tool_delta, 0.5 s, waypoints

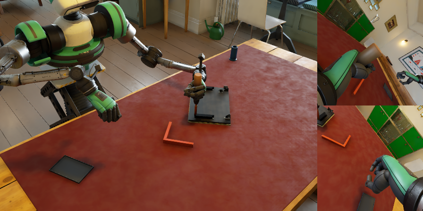R -191 776 997, 0 100 0, 90 0 -44, 4, tips 18 33 107, 18 61 108, 7 44 74, -10 40 66, -21 39 60. L 122 783 1210, -78 1 -62, -62 0 78, 0, tips 15 -49 121, 23 -43 123, 5 -46 123, -9 -33 63, -21 -36 65. Base. Camera 1720, 0 58 82, 100 0 0

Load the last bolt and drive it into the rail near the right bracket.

R500500501500500500499t500500500i500499500m500500500r500500500l500500500 L494500501500500500500t494486492i495511494m500512492r500496498l500496493 B500500500
